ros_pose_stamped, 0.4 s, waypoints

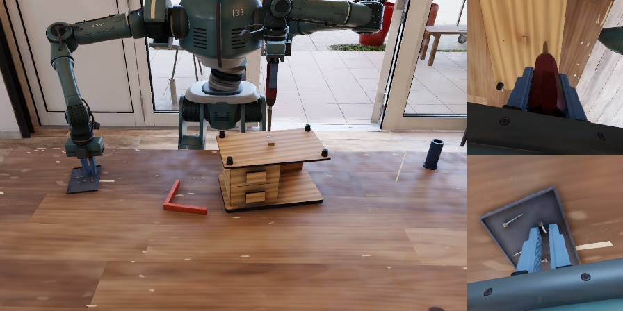R 360 -431 15, 0 0 -100, -7 100 0, 12. L 385 164 350, 1 0 -100, -100 0 -1, 31. Base. Camera 1442 70 753, -85 -1 -53, -2 100 0
right_pose: {position: {x: 0.3603, y: -0.4314, z: 0.0150}, orientation: {x: -0.034, y: 0.999, z: 0.000, w: 0.000}}
right_gripper: {position: 0.0117}
left_pose: {position: {x: 0.3845, y: 0.1644, z: 0.3501}, orientation: {x: -0.707, y: 0.707, z: -0.002, w: 0.003}}
left_gripper: {position: 0.0313}
base: {forward: 0.0000, left: 0.0000, turn_left: 0.000}

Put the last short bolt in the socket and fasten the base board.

right_pose: {position: {x: 0.3607, y: -0.4317, z: 0.0150}, orientation: {x: -0.035, y: 0.999, z: 0.001, w: 0.001}}
right_gripper: {position: 0.0000}
left_pose: {position: {x: 0.3848, y: 0.1639, z: 0.3510}, orientation: {x: -0.706, y: 0.708, z: -0.001, w: 0.003}}
left_gripper: {position: 0.0000}
base: {forward: 0.0009, left: 0.0001, turn_left: 0.000}
